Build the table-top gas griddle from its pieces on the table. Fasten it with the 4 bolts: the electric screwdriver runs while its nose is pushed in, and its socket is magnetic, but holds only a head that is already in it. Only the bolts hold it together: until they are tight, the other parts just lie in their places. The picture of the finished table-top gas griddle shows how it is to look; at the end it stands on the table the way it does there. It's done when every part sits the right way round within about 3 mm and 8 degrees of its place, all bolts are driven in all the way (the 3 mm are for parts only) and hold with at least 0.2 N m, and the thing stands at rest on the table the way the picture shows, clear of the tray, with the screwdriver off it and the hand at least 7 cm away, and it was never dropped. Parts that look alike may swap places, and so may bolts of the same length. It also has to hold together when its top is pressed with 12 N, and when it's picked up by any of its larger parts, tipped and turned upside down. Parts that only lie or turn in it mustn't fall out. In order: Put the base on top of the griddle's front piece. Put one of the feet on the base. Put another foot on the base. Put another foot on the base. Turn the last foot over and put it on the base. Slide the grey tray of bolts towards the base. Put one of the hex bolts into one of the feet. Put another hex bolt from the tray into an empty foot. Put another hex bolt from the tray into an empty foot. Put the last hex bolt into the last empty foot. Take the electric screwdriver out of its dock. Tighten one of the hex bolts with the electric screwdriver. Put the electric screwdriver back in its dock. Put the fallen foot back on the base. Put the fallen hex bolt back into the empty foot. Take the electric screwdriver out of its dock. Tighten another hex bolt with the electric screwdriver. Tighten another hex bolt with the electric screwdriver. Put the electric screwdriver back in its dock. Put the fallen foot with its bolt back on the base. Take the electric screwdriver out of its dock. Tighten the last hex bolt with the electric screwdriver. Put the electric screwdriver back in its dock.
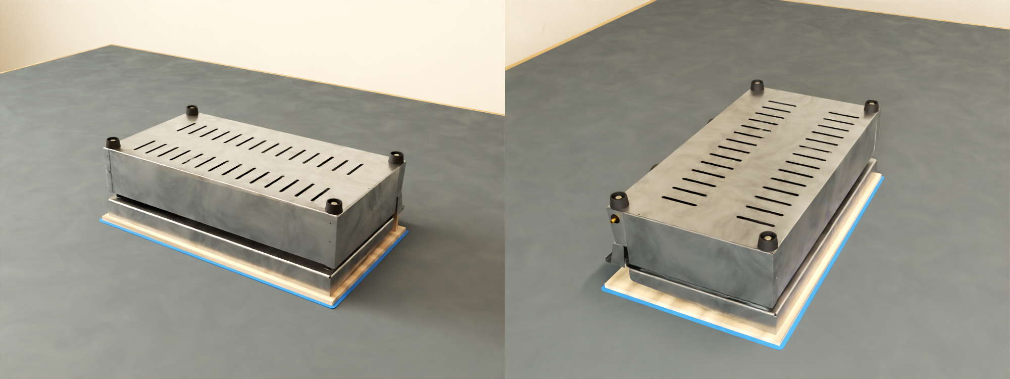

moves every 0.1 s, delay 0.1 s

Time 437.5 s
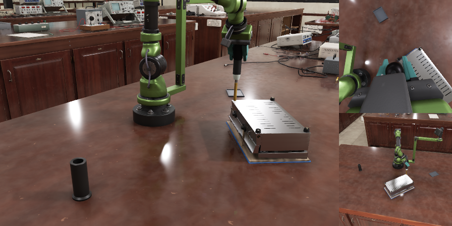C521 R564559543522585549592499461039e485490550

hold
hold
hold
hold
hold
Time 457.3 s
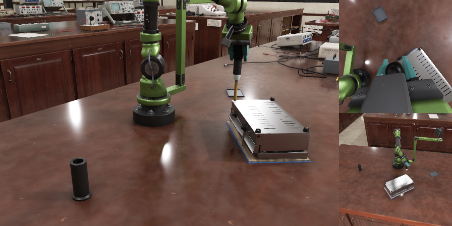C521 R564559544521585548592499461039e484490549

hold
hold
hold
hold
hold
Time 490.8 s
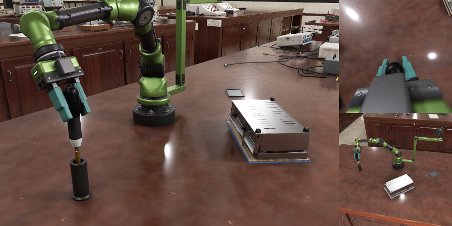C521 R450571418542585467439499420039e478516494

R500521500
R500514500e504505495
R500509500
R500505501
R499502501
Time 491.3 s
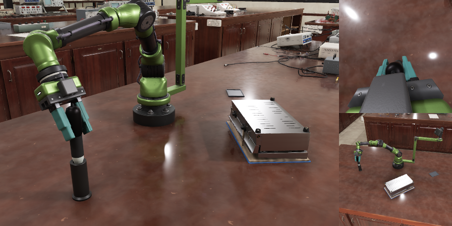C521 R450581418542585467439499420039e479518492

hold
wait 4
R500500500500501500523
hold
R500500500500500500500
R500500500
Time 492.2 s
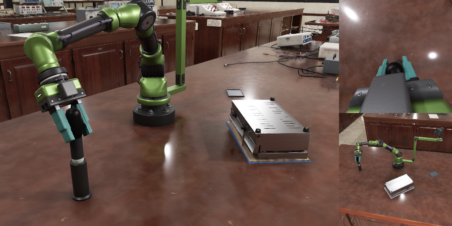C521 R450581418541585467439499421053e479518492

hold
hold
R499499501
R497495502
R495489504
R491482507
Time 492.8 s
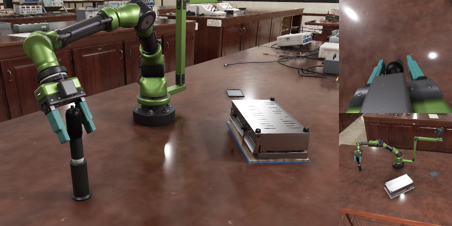C521 R449579419541585467439499421062e478517493

R488475510
R485469512e493493508
R483465514e493495506
R483465514
R485470512e492499502
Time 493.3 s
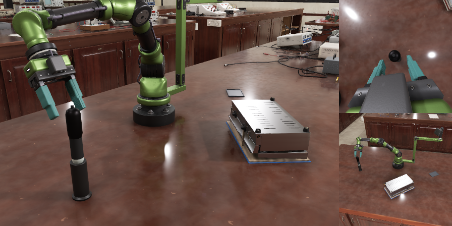C521 R441564425541585467439499421062e474514497

R490480508
R495490504
hold
hold
hold
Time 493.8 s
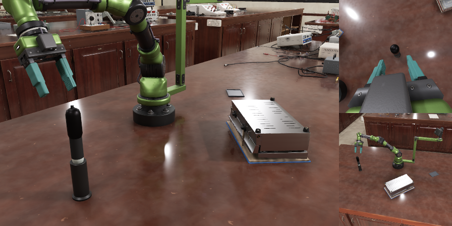C521 R437556428541585467439499421062e472514498

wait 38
R501500500500500500460
R502500501500499500460
R505500506501497501460
R514501515501493502462
R523501525502489503500e520483515
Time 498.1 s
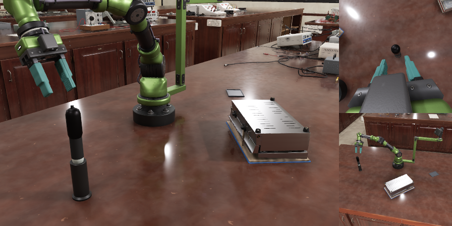C521 R439557429542585469442499419036e475511500

R531501534503485504500
R534502539503482504500
R536503540502481505500
R537504540502481505500e520478537
R537505541503481505500
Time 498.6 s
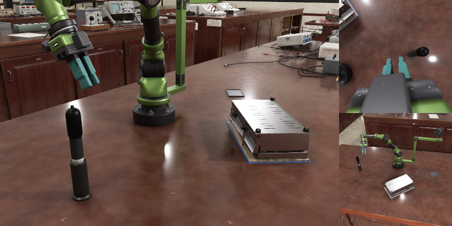C521 R456558448542589484468498405020e487499516

R535506541503481505500
R535506540502481506500
R536507539501481506500
R537508539501481505500
R536508539500481505500
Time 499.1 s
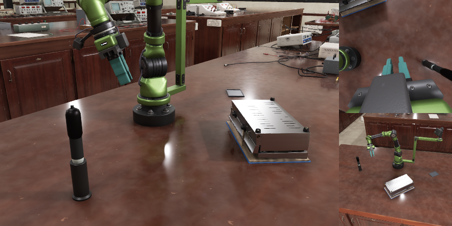C521 R475562469535594499502499400020e484491542

R536509540500481505500
R536509540499482505500
R535510539499482505500
R534511539499482505500
R534511539499481505500
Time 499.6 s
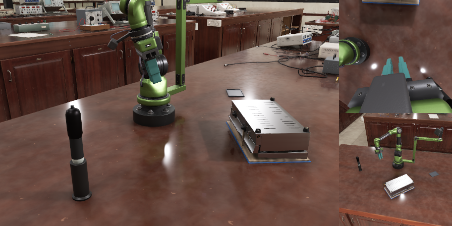C521 R494567490525597508535499406020e470493562

R535512538498481505500
R535514538498482504500
R535514538498482504500
R535514537497482504500
R535515537497482503500
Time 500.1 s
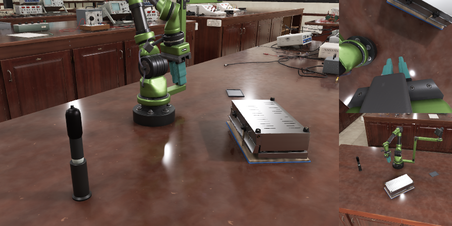C521 R513574511512599510565500424020e463495567

R536516537497482503500
R536516536497482503500
R536517535497483502500
R535518535497483502500
R535518535496482502500
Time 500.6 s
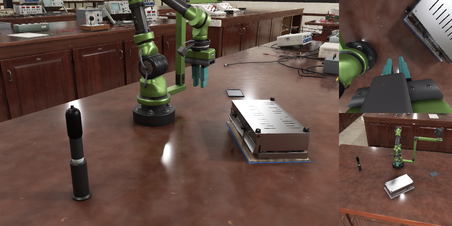C521 R531583530503600505586500449020e469493560

R535518534496482501500
R536519534496483501500
R536520535496483501500
R536521535496483500500
R535521534496483500500
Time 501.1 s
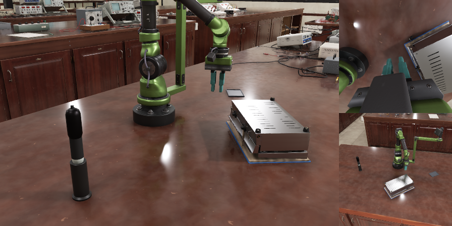C521 R549593549499600496598500480020e489490553

R534522532496484500500
R531524528497486500500
R523526519498490500500
R514527509499494499500
R507526501500497499500
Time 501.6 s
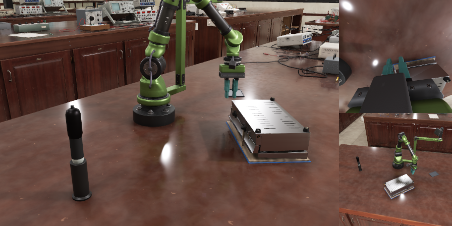C521 R563606563500599490600501504020e512495550

R503522497
R501515496
R500508498
hold
hold
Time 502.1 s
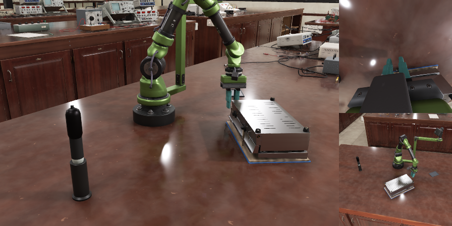C521 R565614562501599490600500506020e517498550

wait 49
R500500500500500500497
hold
R500500498
R500501493500498500507
R501502487500495500500
R501502482499493500500
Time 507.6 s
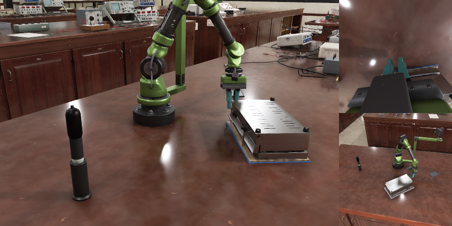C521 R565614560501599490600500508017e517497549

R501503479499492500500
R501504480500493500500
R501506483500495500500
R501507488
R501508492
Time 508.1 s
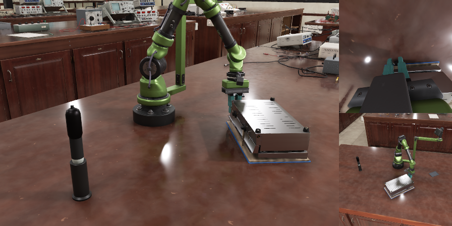C521 R565617550502599490598500519017e518498545

R500508495
R500507498
R500504500
hold
R501501500
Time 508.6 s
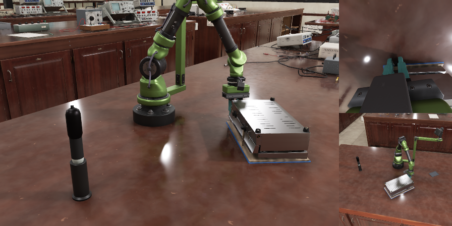C521 R566620549502599489598500519017e520499544

hold
R500500500
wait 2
R500500500500500500497
R500500500500500500496
R500500500500500500508
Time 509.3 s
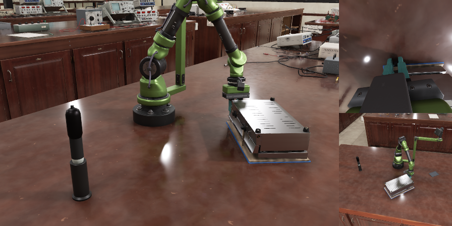C521 R566620549502599489598500519013e520499544

R500500500500500500497
hold
hold
hold
R500500500500500500497
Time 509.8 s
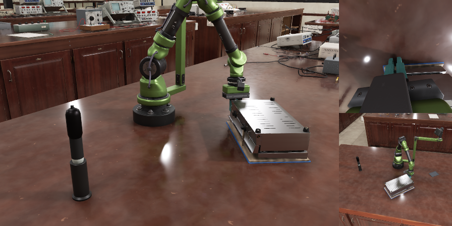C521 R566620549502599489598500519010e520499544

hold
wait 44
R500498503
R500496507
R501496515
R501497523
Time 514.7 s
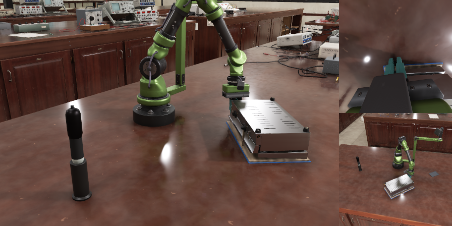C521 R566619551502599489598500519009e520499546

R502498530
R503499533
R503500532
R502501529
R502502521
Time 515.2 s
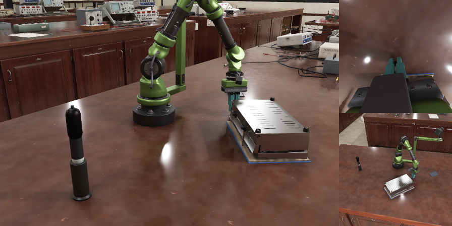C521 R567618567502599489598500519009e523500552

R501504511
R501504504
R501503501
hold
hold
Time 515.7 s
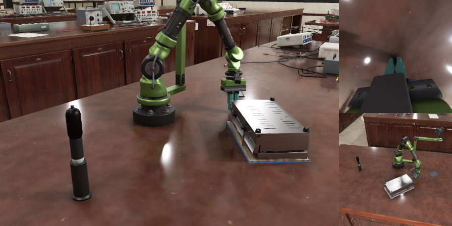C521 R567620571502599489598500519009e525501553

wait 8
R500500500500500500511
hold
hold
hold
hold
hold
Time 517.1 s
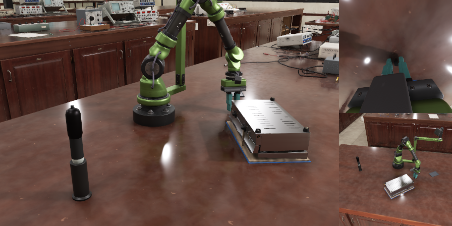C521 R567620571502599489598500519020e525501553

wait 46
R500499500500500500514
R499495500501501500500
R499490500501504500500
R499488500501508500500
R499490499502513500500
R499493499503517500500
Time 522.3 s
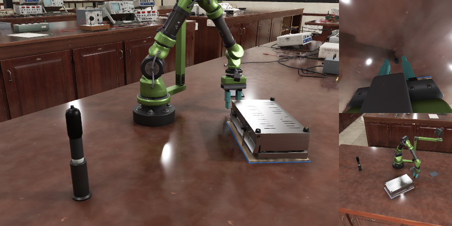C521 R567616571501600491599500511034e521499552

R498494499503519500500
R498495499503519500500
R498495499503519500500
R499495499503519500500
R499495499503519500500
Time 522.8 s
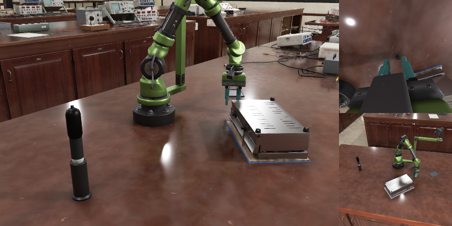C521 R566613570500600497597500477034e518498551

R498495499503519499500
R498495499502518499500
R499495499502518499500
R499495499502519498500
R499495499502519498500
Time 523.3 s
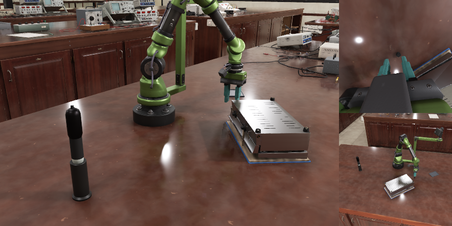C521 R565610570501600501583500445034e514496551

R499495500503519498500
R499495500503519498500
R499494499502519498500
R500494499501518498500
R500495498501518498500
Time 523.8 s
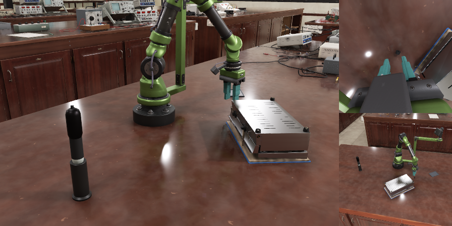C521 R565607570506600504559500419034e509494552

R499496498502519497500
R499495499502519497500
R500497499501518497500
R500500498500516498500
R499505498500511499500
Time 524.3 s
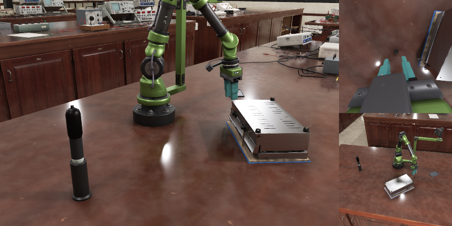C521 R565605569512599504528500404034e505493553

R499510499500507499500
R500510500
R500506500
hold
hold
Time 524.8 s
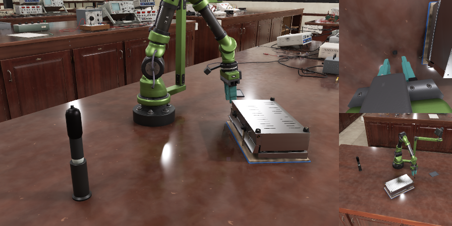C521 R565609568514599502520500402034e507494553

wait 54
R500501500
R500502500
R501505500
R501512500500501500500
R501518500
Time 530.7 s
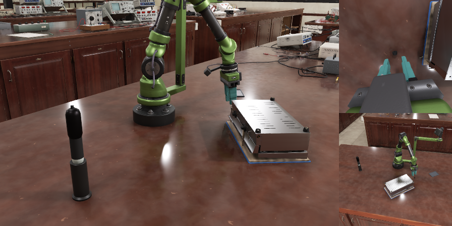C521 R565611568514599502519500402034e509494553

R500521501
R500520501
R499516500
R499511500500501500500
R500506500
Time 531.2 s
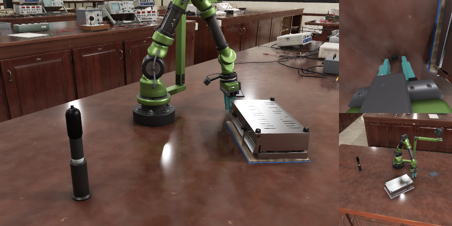C521 R565621568513599502518500402034e518498555

hold
R500501500
R500501500500500500497
hold
hold
